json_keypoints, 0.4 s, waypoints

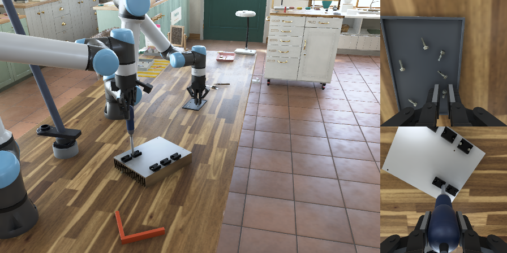R 320 -35 244, 0 -2 -100, 0 -100 2, 34. L 450 608 37, 0 -5 -100, 99 -14 1, 10. Camera 802 -1122 781, -20 87 -46, 97 22 0
{"right": {"points": [319.4, -32.6, 364.3, 319.5, -7.6, 243.9, 319.6, -61.4, 244.7]}, "left": {"points": [450.3, 613.8, 156.8, 465.4, 606.1, 37.0, 435.4, 610.2, 36.8]}}

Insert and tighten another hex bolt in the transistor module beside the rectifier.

{"right": {"points": [321.1, -31.4, 361.5, 320.8, -11.6, 241.1, 320.8, -55.8, 242.0]}, "left": {"points": [450.5, 613.5, 149.4, 465.8, 606.1, 29.7, 435.8, 610.2, 29.4]}}
